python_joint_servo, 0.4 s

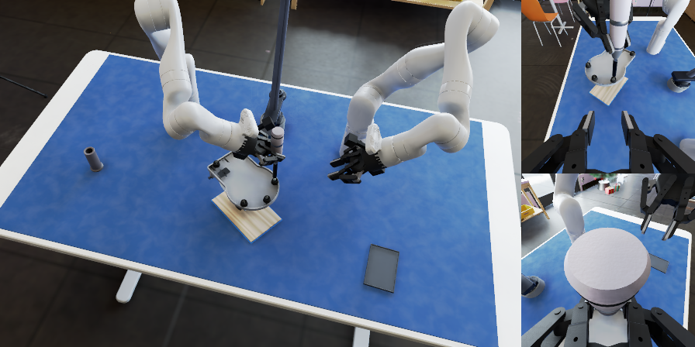R joints 18 31 -11 80 -46 79 -74, 399 88 348, -39 67 -64, 87 50 -1, 34. L joints -70 29 -68 98 -20 75 100, 418 270 350, 0 -72 -70, -100 0 0, 39. Camera 1166 220 1309, -57 -13 -81, -24 97 2
right.servo_j([0.320, 0.534, -0.184, 1.388, -0.804, 1.370, -1.299])
right.gripper.move(0.034)
left.servo_j([-1.225, 0.510, -1.194, 1.709, -0.341, 1.307, 1.737])
left.gripper.move(0.039)

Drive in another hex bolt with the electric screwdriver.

right.servo_j([0.319, 0.538, -0.185, 1.405, -0.806, 1.353, -1.283])
right.gripper.move(0.000)
